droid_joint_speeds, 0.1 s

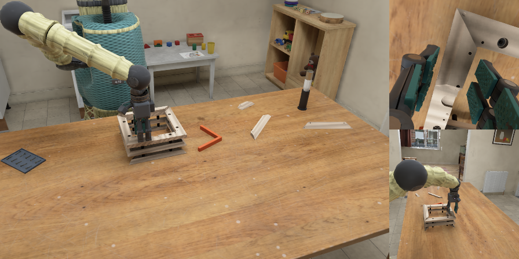R joints 128 17 52 93 -52 -68 145, 759 16 125, 0 0 -100, -100 -1 0, 46. Torso joints 430. Base. Camera 1810 -151 816, -79 28 -54, 33 94 1

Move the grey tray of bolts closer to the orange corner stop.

[0.07, 0.23, 0.17, 0.06, -0.06, -0.24, -0.42, 0.55, -0.003, 0.000, 0.000, 0.00]
